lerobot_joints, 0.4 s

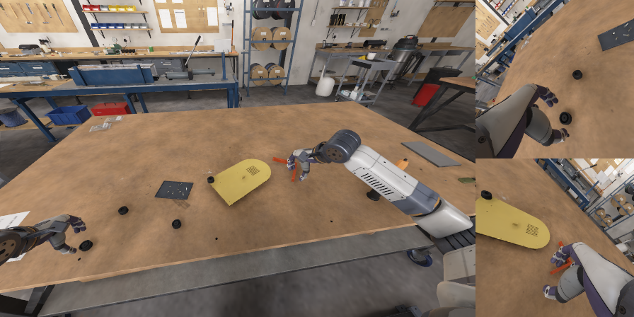R joints 39 61 -31 115 56 -76 28, 542 -307 143, 0 0 -100, 98 18 0, 48, tips 15 16 125, 24 78 125, 6 78 126, -10 40 66, -21 39 59. L joints -23 55 26 122 44 -72 29, 427 465 70, 0 -1 -100, -97 -26 0, 55, tips 15 -12 124, 24 -82 125, 7 -82 125, -10 -40 66, -21 -39 59. Torso joints 627. Base. Head -8 40. Camera 134 -12 588, 76 -11 -64, -14 -99 0
{"right_j1.pos": 38.6, "right_j2.pos": 60.8, "right_j3.pos": -31.3, "right_j4.pos": 114.6, "right_j5.pos": 56.3, "right_j6.pos": -75.9, "right_j7.pos": 27.9, "right_grip.pos": 50, "right_thumb_x.pos": 15.3, "right_thumb_y.pos": 15.6, "right_thumb_z.pos": 124.6, "right_index_x.pos": 24.0, "right_index_y.pos": 77.9, "right_index_z.pos": 125.5, "right_middle_x.pos": 6.1, "right_middle_y.pos": 78.3, "right_middle_z.pos": 125.7, "right_ring_x.pos": -9.8, "right_ring_y.pos": 40.3, "right_ring_z.pos": 66.0, "right_little_x.pos": -21.4, "right_little_y.pos": 38.6, "right_little_z.pos": 59.2, "left_j1.pos": -22.7, "left_j2.pos": 55.5, "left_j3.pos": 25.7, "left_j4.pos": 122.1, "left_j5.pos": 44.4, "left_j6.pos": -72.4, "left_j7.pos": 29.4, "left_grip.pos": 58, "left_thumb_x.pos": 15.3, "left_thumb_y.pos": -11.7, "left_thumb_z.pos": 124.3, "left_index_x.pos": 23.5, "left_index_y.pos": -82.1, "left_index_z.pos": 125.3, "left_middle_x.pos": 6.7, "left_middle_y.pos": -81.9, "left_middle_z.pos": 125.3, "left_ring_x.pos": -9.6, "left_ring_y.pos": -40.0, "left_ring_z.pos": 65.9, "left_little_x.pos": -21.3, "left_little_y.pos": -38.7, "left_little_z.pos": 59.4, "t1.pos": 626.9, "forward.pos": 0.0, "left.pos": 0.0, "turn_left.pos": 0.0, "pan.pos": -8.2, "tilt.pos": 40.0}

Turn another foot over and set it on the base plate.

{"right_j1.pos": 38.6, "right_j2.pos": 60.8, "right_j3.pos": -31.3, "right_j4.pos": 114.6, "right_j5.pos": 56.2, "right_j6.pos": -75.9, "right_j7.pos": 27.9, "right_grip.pos": 50, "right_thumb_x.pos": 15.3, "right_thumb_y.pos": 15.5, "right_thumb_z.pos": 124.6, "right_index_x.pos": 23.2, "right_index_y.pos": 78.2, "right_index_z.pos": 125.5, "right_middle_x.pos": 6.1, "right_middle_y.pos": 78.4, "right_middle_z.pos": 125.6, "right_ring_x.pos": -9.8, "right_ring_y.pos": 40.4, "right_ring_z.pos": 65.5, "right_little_x.pos": -21.2, "right_little_y.pos": 38.4, "right_little_z.pos": 59.3, "left_j1.pos": -22.9, "left_j2.pos": 54.9, "left_j3.pos": 25.0, "left_j4.pos": 121.4, "left_j5.pos": 43.5, "left_j6.pos": -71.4, "left_j7.pos": 28.9, "left_grip.pos": 58, "left_thumb_x.pos": 15.4, "left_thumb_y.pos": -12.1, "left_thumb_z.pos": 124.2, "left_index_x.pos": 23.5, "left_index_y.pos": -81.3, "left_index_z.pos": 125.2, "left_middle_x.pos": 6.6, "left_middle_y.pos": -81.8, "left_middle_z.pos": 125.3, "left_ring_x.pos": -9.7, "left_ring_y.pos": -40.0, "left_ring_z.pos": 66.0, "left_little_x.pos": -20.8, "left_little_y.pos": -38.6, "left_little_z.pos": 59.5, "t1.pos": 626.9, "forward.pos": 0.0, "left.pos": -0.2, "turn_left.pos": 0.0, "pan.pos": -8.2, "tilt.pos": 40.0}
